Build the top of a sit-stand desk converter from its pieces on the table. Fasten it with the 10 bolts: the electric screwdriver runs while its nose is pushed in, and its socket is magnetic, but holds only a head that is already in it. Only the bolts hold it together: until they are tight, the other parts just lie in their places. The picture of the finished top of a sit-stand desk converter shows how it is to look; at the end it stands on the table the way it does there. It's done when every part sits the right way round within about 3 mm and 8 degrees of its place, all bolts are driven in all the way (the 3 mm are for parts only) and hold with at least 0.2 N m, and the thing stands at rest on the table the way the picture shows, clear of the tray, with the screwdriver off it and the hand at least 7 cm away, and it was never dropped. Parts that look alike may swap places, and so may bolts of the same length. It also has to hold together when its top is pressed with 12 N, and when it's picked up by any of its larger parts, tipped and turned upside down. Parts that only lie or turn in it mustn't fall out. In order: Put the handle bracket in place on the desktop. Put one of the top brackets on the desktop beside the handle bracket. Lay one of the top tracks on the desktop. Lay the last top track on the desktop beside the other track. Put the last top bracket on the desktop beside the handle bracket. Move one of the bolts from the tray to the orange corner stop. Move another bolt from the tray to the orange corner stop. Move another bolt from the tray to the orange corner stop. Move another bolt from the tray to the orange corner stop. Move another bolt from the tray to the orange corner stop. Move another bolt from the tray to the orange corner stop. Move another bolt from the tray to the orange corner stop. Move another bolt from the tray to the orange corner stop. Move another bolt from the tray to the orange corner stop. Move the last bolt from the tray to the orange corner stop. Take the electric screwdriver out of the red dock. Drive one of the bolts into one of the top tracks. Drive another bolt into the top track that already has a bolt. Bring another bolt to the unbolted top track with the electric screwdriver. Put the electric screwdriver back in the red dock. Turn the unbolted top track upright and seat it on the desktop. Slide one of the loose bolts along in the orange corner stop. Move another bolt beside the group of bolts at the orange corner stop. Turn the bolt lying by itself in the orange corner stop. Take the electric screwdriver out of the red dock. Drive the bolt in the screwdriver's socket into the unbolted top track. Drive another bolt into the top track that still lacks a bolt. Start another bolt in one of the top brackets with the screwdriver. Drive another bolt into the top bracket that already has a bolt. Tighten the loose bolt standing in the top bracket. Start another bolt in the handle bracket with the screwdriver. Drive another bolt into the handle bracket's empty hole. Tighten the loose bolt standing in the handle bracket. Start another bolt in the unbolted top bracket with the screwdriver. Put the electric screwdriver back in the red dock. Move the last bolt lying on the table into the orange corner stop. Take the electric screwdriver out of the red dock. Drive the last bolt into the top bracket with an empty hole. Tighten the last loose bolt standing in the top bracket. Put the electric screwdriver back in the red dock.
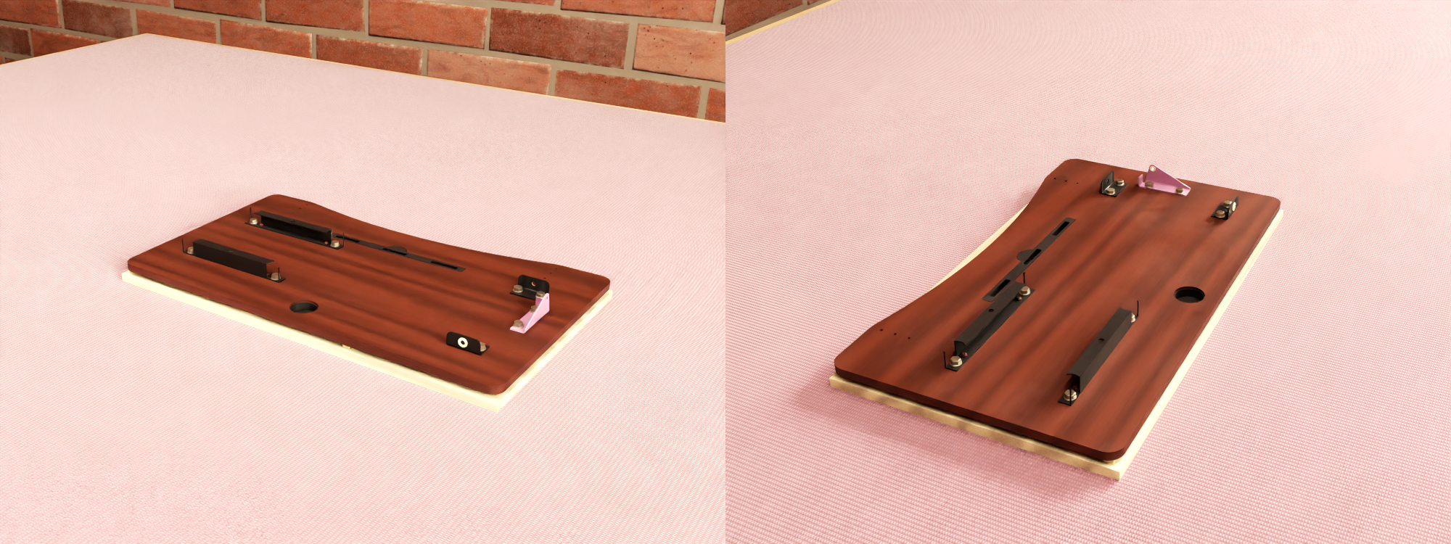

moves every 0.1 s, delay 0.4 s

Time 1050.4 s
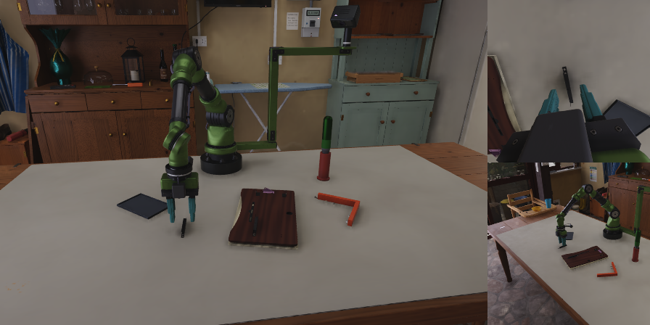C521 R457622448500600500400500492044e457520512

R500506500
R500505500
R500505500
R500504500
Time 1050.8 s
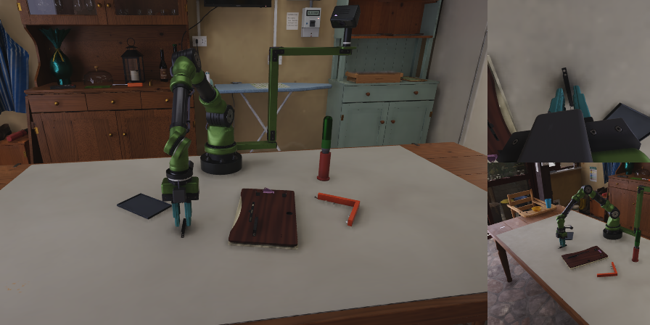C521 R457625449500600500400500493020e457521511

R500501500499501500487
hold
R500499500500500500500
R500500500
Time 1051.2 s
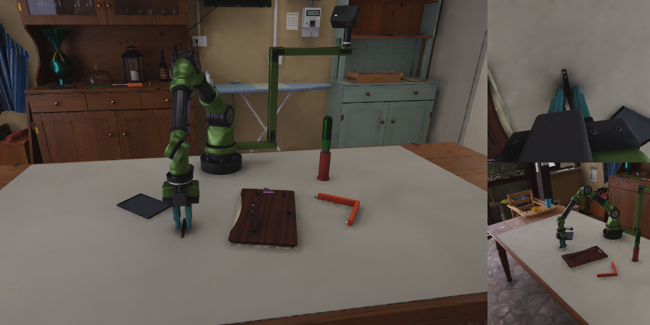C521 R457628449500600500400500493020e457522510

hold
hold
hold
hold
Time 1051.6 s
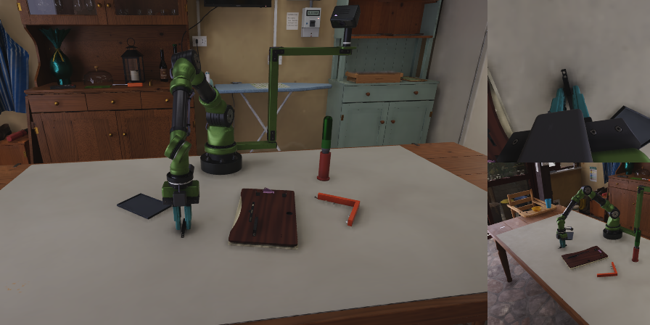C521 R457628449500600499400500493010e457522510

hold
hold
hold
Re513498498
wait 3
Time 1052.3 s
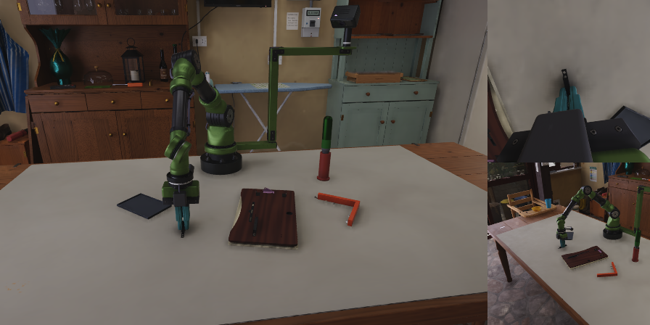C521 R457628449500600499400500493007e457522510

hold
R500499500
R500494500
R502489499
